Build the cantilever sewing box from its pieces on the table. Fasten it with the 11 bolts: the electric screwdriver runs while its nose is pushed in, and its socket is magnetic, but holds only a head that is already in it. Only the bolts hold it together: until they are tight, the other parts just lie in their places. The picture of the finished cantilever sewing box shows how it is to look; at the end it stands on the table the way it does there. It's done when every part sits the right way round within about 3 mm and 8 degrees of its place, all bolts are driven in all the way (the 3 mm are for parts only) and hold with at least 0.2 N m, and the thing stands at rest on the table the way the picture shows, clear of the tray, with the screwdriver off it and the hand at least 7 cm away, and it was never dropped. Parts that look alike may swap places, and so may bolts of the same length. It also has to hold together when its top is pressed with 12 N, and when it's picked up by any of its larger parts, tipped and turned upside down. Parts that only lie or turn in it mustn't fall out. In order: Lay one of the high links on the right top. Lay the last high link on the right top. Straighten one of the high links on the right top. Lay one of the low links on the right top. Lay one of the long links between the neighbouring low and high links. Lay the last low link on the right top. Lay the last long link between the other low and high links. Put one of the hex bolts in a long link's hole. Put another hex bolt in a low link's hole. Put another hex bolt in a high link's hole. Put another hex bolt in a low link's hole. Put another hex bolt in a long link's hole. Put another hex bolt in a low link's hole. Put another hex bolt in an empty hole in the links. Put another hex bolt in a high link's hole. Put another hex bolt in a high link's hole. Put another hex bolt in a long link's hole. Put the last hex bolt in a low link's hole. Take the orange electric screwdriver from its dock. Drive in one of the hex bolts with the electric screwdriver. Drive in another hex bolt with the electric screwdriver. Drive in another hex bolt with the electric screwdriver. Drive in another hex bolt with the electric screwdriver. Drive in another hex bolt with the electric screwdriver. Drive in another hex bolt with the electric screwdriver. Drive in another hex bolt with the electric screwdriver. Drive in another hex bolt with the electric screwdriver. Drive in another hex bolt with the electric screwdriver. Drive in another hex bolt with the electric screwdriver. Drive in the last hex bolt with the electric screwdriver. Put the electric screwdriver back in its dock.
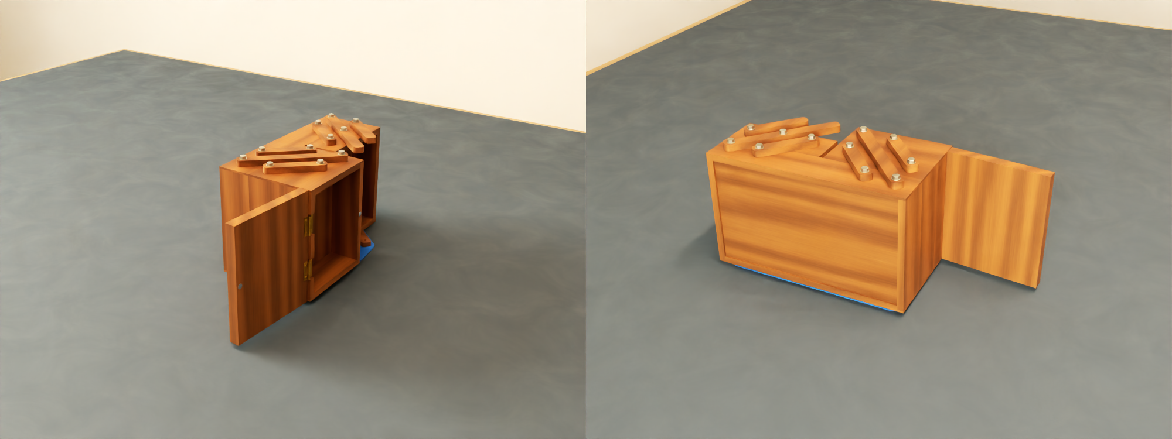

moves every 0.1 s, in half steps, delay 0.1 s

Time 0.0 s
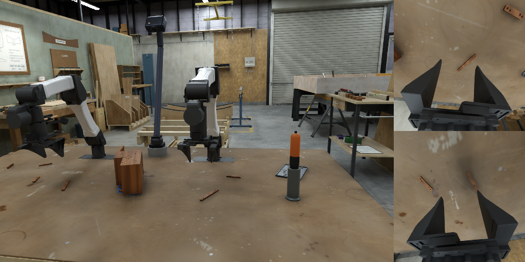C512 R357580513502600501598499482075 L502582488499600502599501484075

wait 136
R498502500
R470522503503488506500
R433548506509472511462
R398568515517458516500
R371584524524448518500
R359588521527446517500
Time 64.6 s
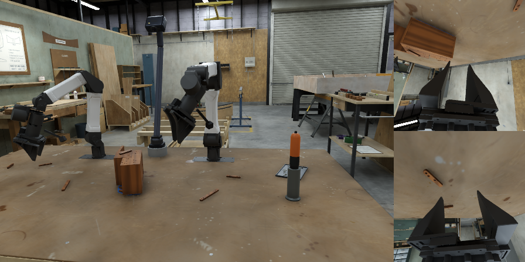C512 R311592558457590495522505403075 L481564488443579477545506411039

R517548576529442442460
R507552579526446438460
R488548563517458449500
R476542544509472465500
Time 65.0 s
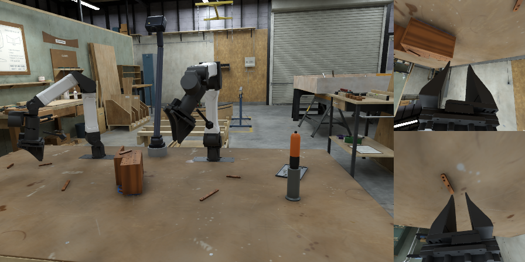C512 R311599568479598501539509409026 L481564488443579477545506411039

R489542527504480476500
R512544521502486478500
R523538514502490482500
R523534510501492484500
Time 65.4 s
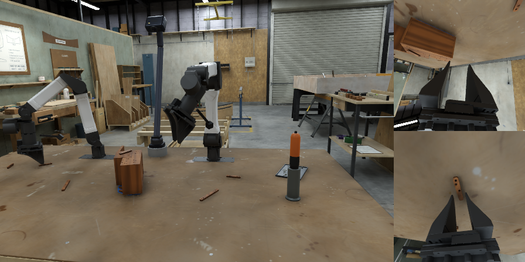C512 R310604572489599503546508412026 L481564488443579477545507411039

R523532508501496486500
R518528506501496488500
R514524505501498490500
R512522503501498490500
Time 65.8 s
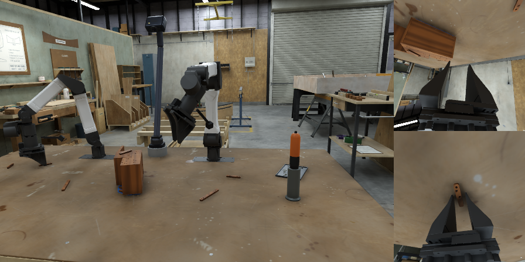C512 R312606572492600504547507412026 L481564488443579477545507411039

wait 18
R508518503501498492500
R502504498498498498500
R496494496498500502474
R496492496498500504500
hold
hold
hold
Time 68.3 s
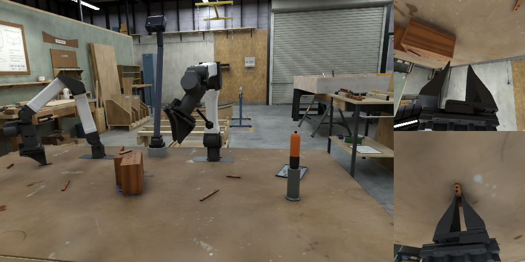C512 R312606572492600504548507412010 L481564488443579477545507411039

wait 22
R496492498 L495492516504500504500
R494486495497500506500 L464484525519490514500
R493480493495500510500 L427472533538474524533
R491476493495500512500 L390450540551462537500
R491470493493500511500 L356428541560452548500
R497462490491502509500 L344412540571442555500
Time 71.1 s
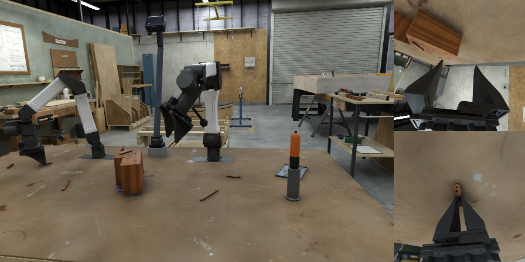C512 R311604572489599502548507412010 L469559493436575483553527420072

R508454483487504505500 L342402539583436556500
R519442468480504502500 L344396536593432557500
R531428447471502505500 L344392534601432558500
R544416420459496512500 L348392538609436554500
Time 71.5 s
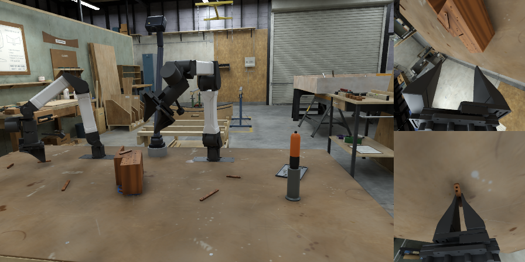C512 R313598569487599497547503412010 L449547499424564489561563452072

R558410395446490517500 L351392542616442551500
R574404376434484520500 L355392543619450543500
R590404370424480519500 L360396541617460537500
R603406367418476514500 L364404540608472530500
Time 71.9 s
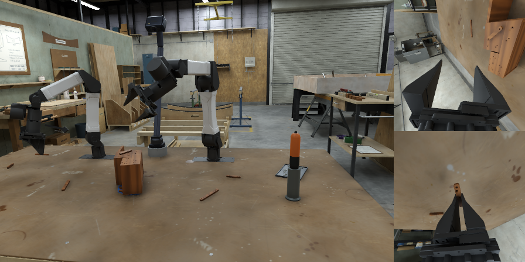C512 R320586556478594473554489417010 L433536505416554498554584495072

R607402365413474510500 L368418538594484525500
R612396372407470507500 L378436535575492517500
R617392382405466503500 L391456530557500513500
R630388402404460499500 L410474522541502510500
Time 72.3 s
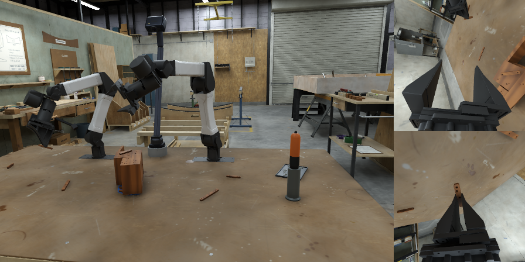C512 R337571539479572434568462438010 L415528511411544513546583531072

R638382418404452495500 L428490513528504507500
R645376435406446495500 L447502503518500504500
R651372448408438495500 L461508492508498501500
R656368460410432496500 L471506491
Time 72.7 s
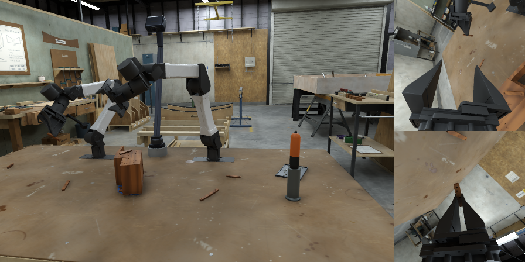C512 R356556531497539408579445474010 L409529513411543518546580538072

R658366468414426498500 L477504492
R655370472422422497500
R653374472430418495500
R647372472438418496500 L483502492500496500500
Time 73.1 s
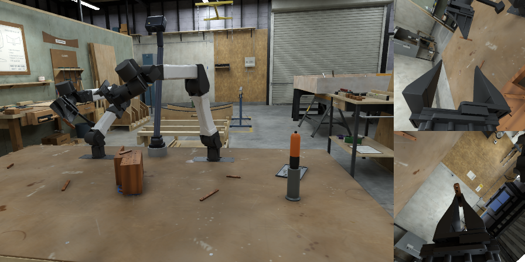C512 R374543527526511404580442515010 L408529513411542518546580538072

R637370473446422497500
R619390471458432496500
R601402473468444497500
R578412477472458497500
